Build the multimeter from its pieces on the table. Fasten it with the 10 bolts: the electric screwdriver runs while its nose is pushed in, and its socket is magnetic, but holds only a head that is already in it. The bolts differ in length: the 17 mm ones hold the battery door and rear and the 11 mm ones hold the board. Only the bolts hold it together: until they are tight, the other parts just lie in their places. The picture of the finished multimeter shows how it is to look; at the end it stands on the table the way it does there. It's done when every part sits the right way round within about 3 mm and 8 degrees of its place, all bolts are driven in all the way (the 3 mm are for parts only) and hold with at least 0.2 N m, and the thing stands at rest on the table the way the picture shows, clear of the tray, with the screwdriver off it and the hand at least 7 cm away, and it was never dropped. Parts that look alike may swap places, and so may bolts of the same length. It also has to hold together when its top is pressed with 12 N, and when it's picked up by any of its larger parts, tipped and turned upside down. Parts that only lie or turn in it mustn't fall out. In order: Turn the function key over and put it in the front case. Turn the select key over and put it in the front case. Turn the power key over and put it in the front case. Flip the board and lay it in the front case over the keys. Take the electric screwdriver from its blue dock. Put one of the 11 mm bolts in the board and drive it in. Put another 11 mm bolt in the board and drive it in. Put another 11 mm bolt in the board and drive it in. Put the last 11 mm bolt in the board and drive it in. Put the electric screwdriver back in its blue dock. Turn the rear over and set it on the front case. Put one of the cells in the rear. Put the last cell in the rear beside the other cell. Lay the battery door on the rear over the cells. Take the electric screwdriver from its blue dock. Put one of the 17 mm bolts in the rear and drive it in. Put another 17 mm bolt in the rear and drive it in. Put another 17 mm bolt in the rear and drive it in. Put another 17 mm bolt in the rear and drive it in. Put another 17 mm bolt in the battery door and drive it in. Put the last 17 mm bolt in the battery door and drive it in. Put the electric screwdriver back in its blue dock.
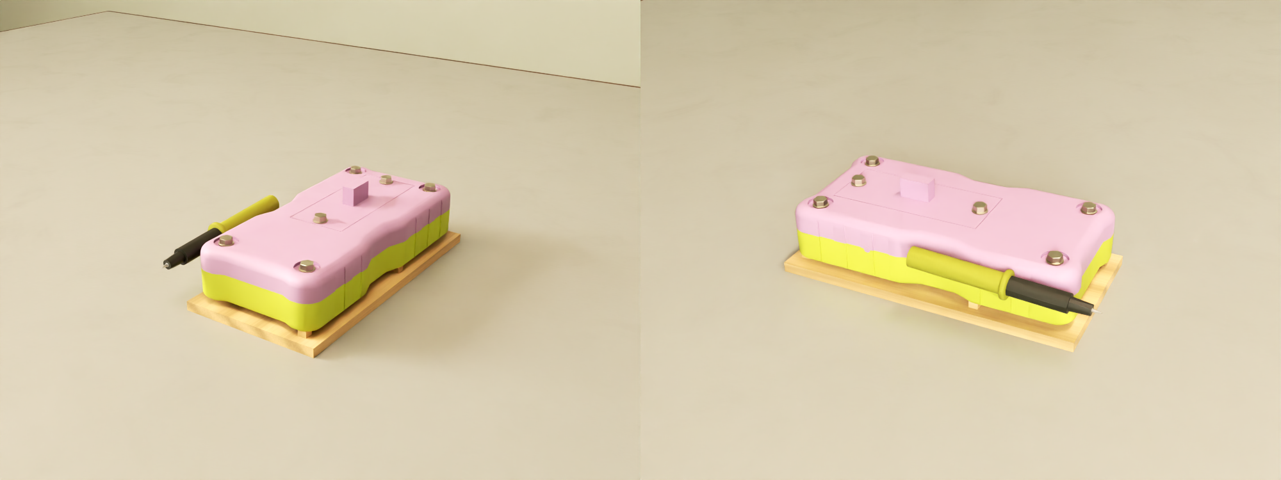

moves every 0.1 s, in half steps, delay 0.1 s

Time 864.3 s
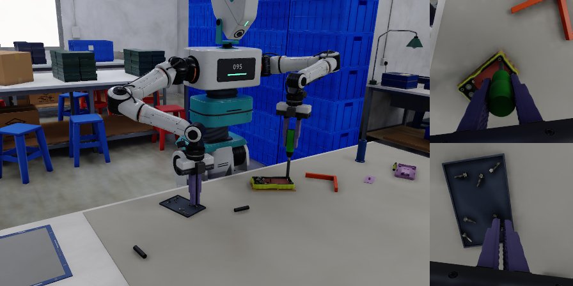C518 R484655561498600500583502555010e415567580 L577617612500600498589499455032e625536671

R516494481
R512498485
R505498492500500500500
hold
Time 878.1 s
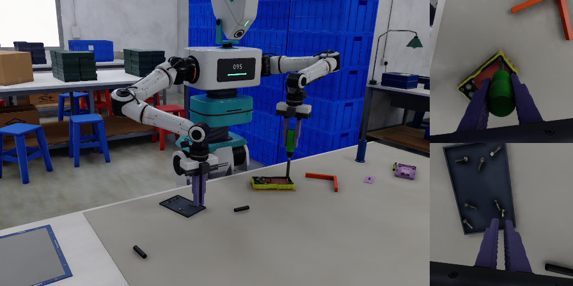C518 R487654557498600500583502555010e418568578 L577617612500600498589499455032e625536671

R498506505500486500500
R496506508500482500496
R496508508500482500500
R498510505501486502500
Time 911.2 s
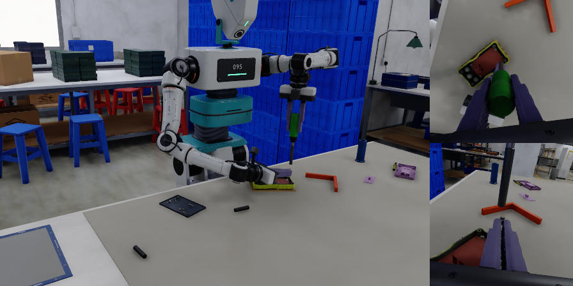C518 R578639603580520557558500419003e457612599 L577599604500600498590500457032e622532667

R504486511493500511500
R503486507495500508500
R500488504
R498492501
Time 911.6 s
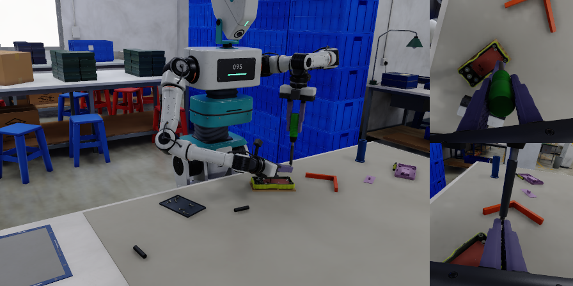C518 R579636605578528556558500419003e455609596 L577599604500600498590500457032e622532667

R499496498
R499498498
R499498498503500497500
R500498500505500492500
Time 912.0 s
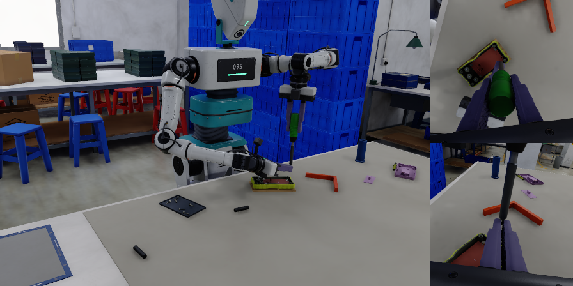C518 R578636605578528556558500419003e455609595 L577599604500600498590500457032e622532667

R501498502507500489500 L501500502502504499500
R501498502507500489500 L500500500502512499500
R503496501505500492500 L500500500499526498500
L501500502499542498500
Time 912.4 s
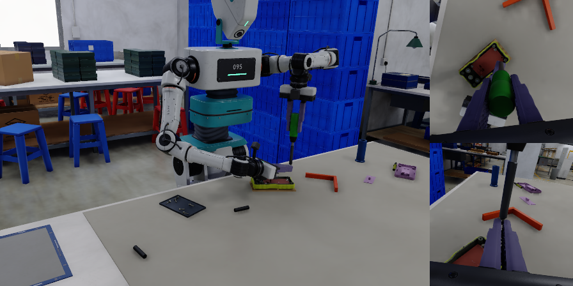C518 R578636605580519557558500419003e456611598 L577599604499600499587500451032e622532667

R501496502 L501500502500554500500
L500502500500558500500
L498502501500560500500
L498502501500560500500
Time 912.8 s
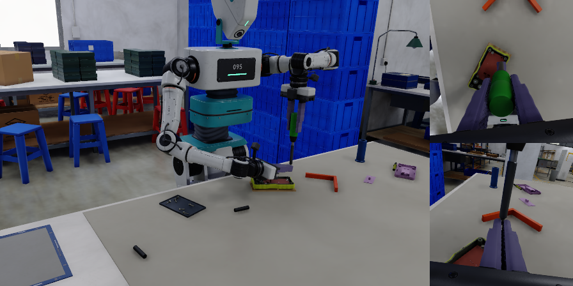C518 R579636605580518557558500419003e456611599 L577598604499600499561500421032e622533667

L498502501500560500500
L500502500500560500500
L500502500500556500500
L500500500500548500500
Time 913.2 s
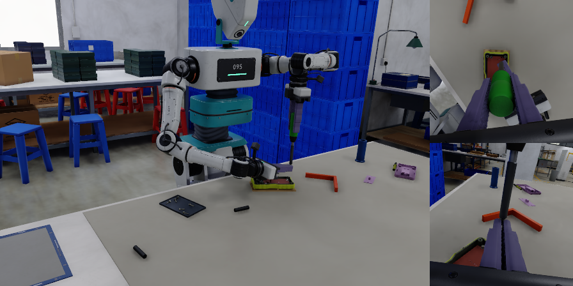C518 R578635605580518557558500419003e456611599 L576598605499600499519500402032e622535666

L498500501500528500500
L498502501500502500500
L500502500500488500500
R500496500 L500502500500486500500
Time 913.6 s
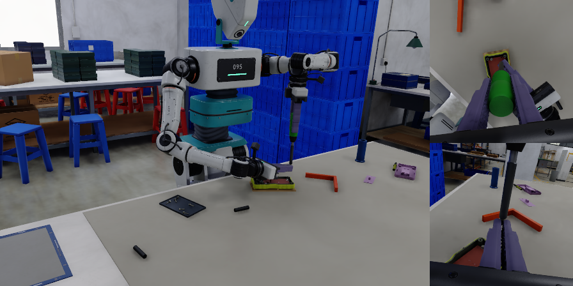C518 R578635605580518557558500419003e456611599 L576599605499600500505500400032e622536666

R500494500 L500500500500488500500
R500494500
hold
hold
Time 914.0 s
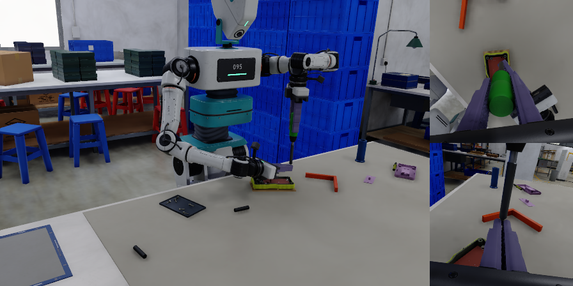C518 R578635605580518557558500419002e456611599 L576598605499600500511500401032e622535666

hold
R500496500
hold
hold
hold
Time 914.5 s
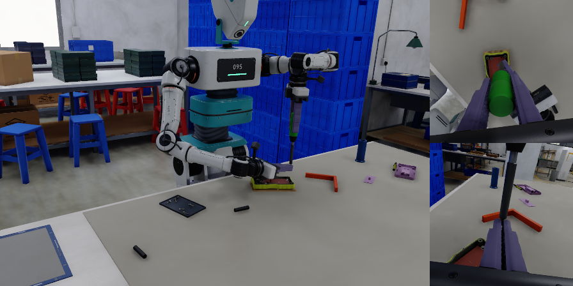C518 R578635605580518557558500419002e456611599 L576598605499600500511500401032e622535666

hold
hold
hold
hold
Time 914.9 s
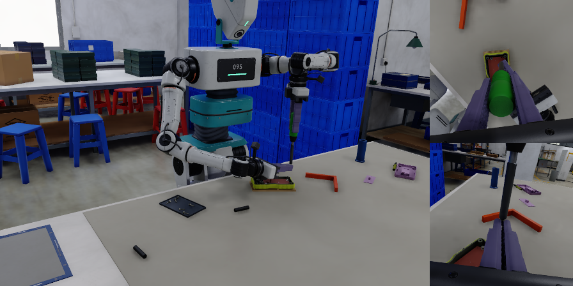C518 R578635605580518557558500419002e456611599 L576598605499600500511500401032e622535666

hold
hold
hold
hold
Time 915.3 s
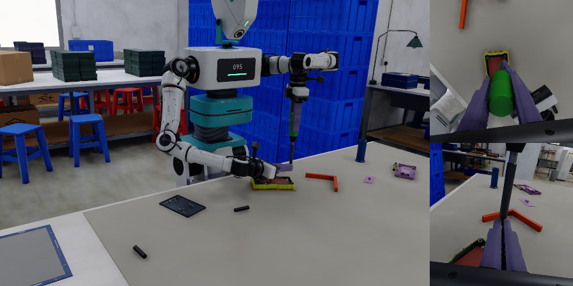C518 R578635605580518557558500419002e456611599 L576598605499600500511500401032e622535666

hold
hold
hold
hold
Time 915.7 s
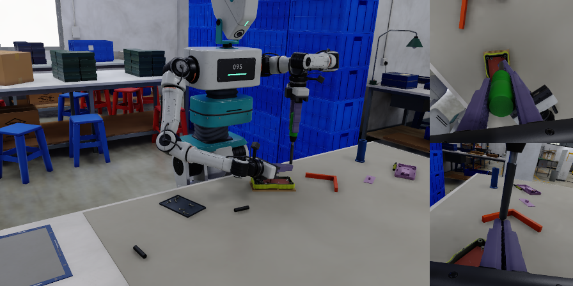C518 R578635605580518557558500419002e456611599 L576598605499600500511500401032e622535666

hold
hold
hold
hold
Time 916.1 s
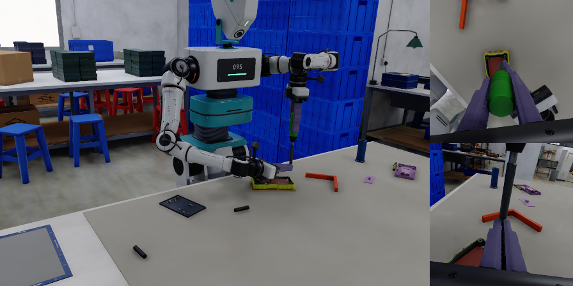C518 R578635605580518557558500419002e456611599 L576598605499600500511500401032e622535666

hold
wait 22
R500500500
R500502500
R498508501
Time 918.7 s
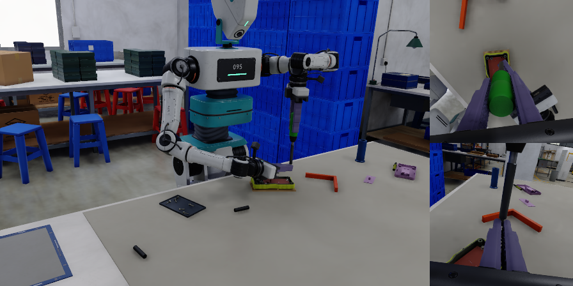C518 R579635605580518557558500419003e456611599 L576598605499600500511500401032e622535666

R496512500
R491516499
R487518499
R487516499
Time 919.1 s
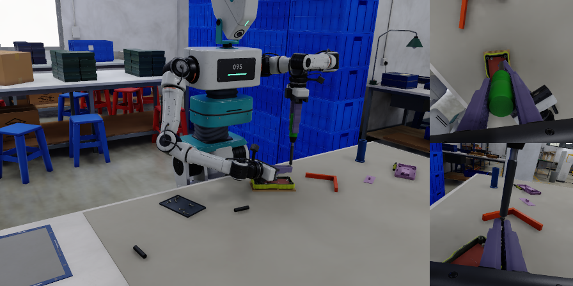C518 R578637605580517557558500419003e456612599 L576599605499600500512500401032e622536666

R491510499
R495506498 L500498500
R497504499
hold
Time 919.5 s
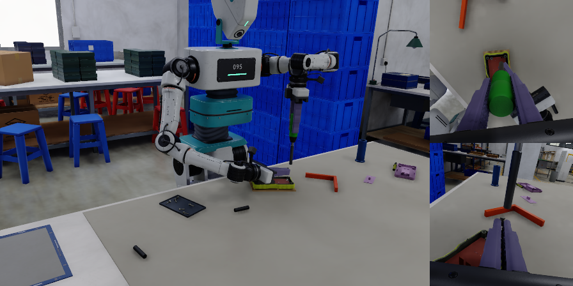C518 R576639605580518557558500419003e455612600 L576599605499600500512500401032e622536666

hold
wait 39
R503498501
R505494502501500497500
R510488503505500496500
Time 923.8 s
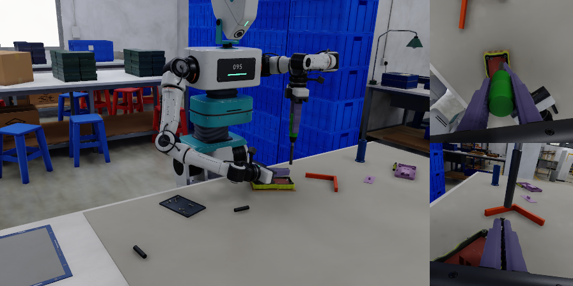C518 R576639605580518557558500419003e455612600 L576599605499600500512500401032e622536666

R512484504504500494500
R514484503504500494500
R509486501
R502492499
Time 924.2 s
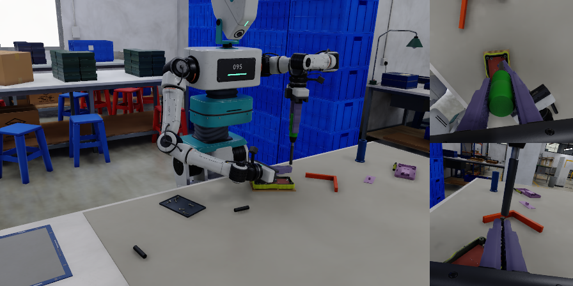C518 R578637606581513558558500419003e457613601 L576599605499600500512500401032e622536666

R497496499
R497496499501500497500
R500496500502500495500
R501498502505500492500
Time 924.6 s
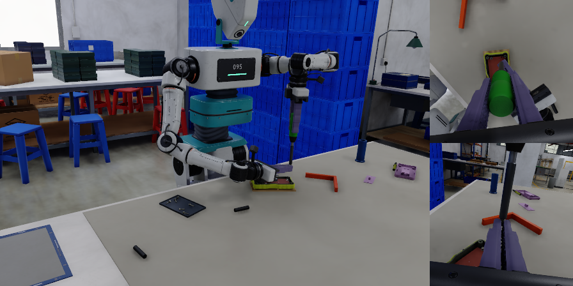C518 R578635605581512558558500419003e457613601 L576599605498600499512500401032e622536666

R501498502508500488500
R503498501508500488500 L500500500500494500500
R503496501 L501500502500484500500
R503496501 L500500500500470500500e501490502
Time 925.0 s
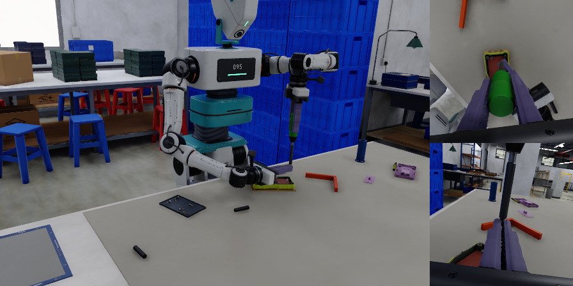C518 R578635605581503558558500419003e460614604 L576599605498600500513500401032e622536666

L500500500500454500500
R500498500501500497500 L500502500500446500500
L500502500500442500500
L500500500500442500500
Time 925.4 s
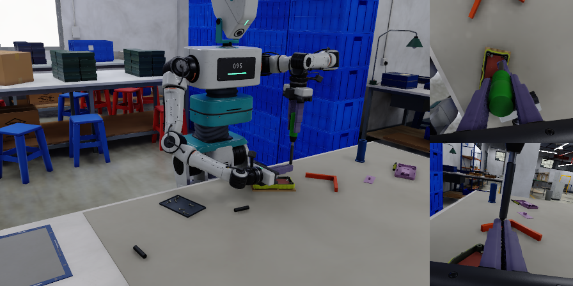C518 R579635605581502558558500419003e460614604 L576599605499600499544500410032e622534666

L500500500499442498500
L500500500499442498500
L501500502500442500500
R500498500 L501502502500446500500
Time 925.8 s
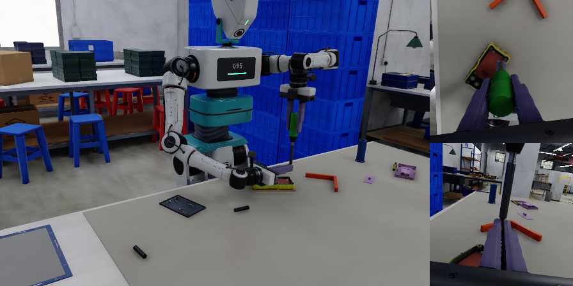C518 R579635605581502558558500419003e460614604 L577598604500600499578500438032e622533666

L500500500500454500500
L500498500500472500500
R500498500 L498498501500496500500
R500498500 L498498501500512500500
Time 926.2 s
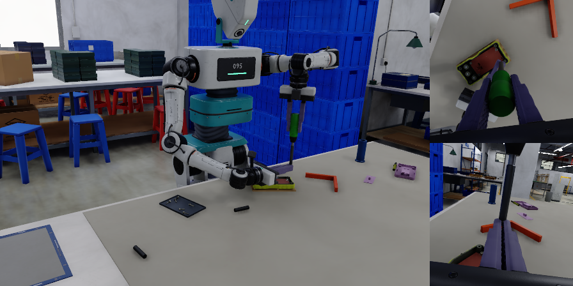C518 R579635605581502558558500419002e461614604 L577599604500600498594500467032e622533667

R500498500 L500498500500516500500
R500498500 L500500500500514500500
hold
hold
